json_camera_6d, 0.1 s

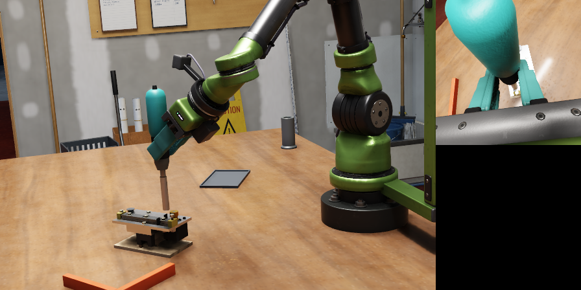R -96 5 1192, -58 58 57, 56 -22 80, 30. Camera 455, -7 -97 -22
{"arm": {"position": [-0.096, 0.005, 1.192], "rotation": [-0.589, -0.783, 0.201, 0.563, -0.219, 0.797], "gripper": 0.030}}

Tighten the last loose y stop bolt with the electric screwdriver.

{"arm": {"position": [-0.095, 0.006, 1.191], "rotation": [-0.587, -0.784, 0.202, 0.563, -0.216, 0.798], "gripper": 0.000}}
